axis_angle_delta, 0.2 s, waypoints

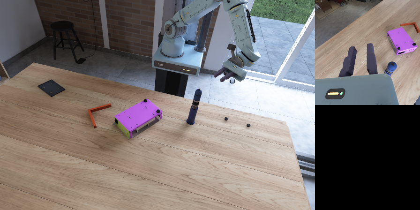R 574 282 357, 75 -62 -22, -64 -77 0, 25. Base. Camera 1323 186 825, -71 -14 -69, -26 96 7

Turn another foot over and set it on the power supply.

position: 0.0 0.0 0.0; rotation: 0.89 0.23 0.39 0.1
base: 0.0 4.3 0.0
